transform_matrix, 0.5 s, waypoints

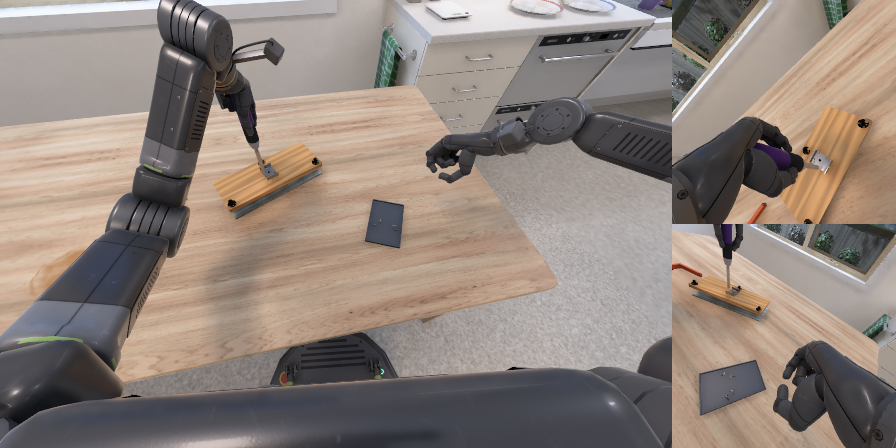R 482 -271 154, -13 28 -95, 87 49 2, 2, tips 17 35 106, 18 59 107, 6 43 74, -10 40 66, -22 39 60. L 604 170 223, -8 4 -100, -99 -12 8, 22, tips 17 -28 123, 24 -64 125, 6 -66 125, -10 -43 56, -22 -42 51. Base. Head -3 53. Camera 110 -6 555, 53 -3 -85, -6 -100 0
right matrix: -0.468 0.874 -0.133 0.482 0.827 0.486 0.282 -0.271 0.311 0.021 -0.950 0.154; gripper: 0.002; thumb: 0.017 0.035 0.106; index: 0.018 0.059 0.107; middle: 0.006 0.043 0.074; ring: -0.010 0.040 0.066; little: -0.022 0.039 0.060
left matrix: 0.114 -0.990 -0.085 0.604 -0.992 -0.118 0.044 0.170 -0.054 0.079 -0.995 0.223; gripper: 0.022; thumb: 0.017 -0.028 0.123; index: 0.024 -0.064 0.125; middle: 0.006 -0.066 0.125; ring: -0.010 -0.043 0.056; little: -0.022 -0.042 0.051
base: 0.000 0.000 0.000
head: -0.059 0.922

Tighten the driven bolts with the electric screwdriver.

right matrix: -0.467 0.874 -0.133 0.482 0.828 0.485 0.282 -0.270 0.311 0.021 -0.950 0.155; gripper: 0.001; thumb: 0.018 0.035 0.106; little: -0.021 0.039 0.060
left matrix: 0.114 -0.990 -0.084 0.604 -0.992 -0.118 0.044 0.171 -0.054 0.079 -0.995 0.224; gripper: 0.008; thumb: 0.017 -0.049 0.117; index: 0.022 -0.055 0.122; middle: 0.006 -0.055 0.120; ring: -0.010 -0.042 0.056
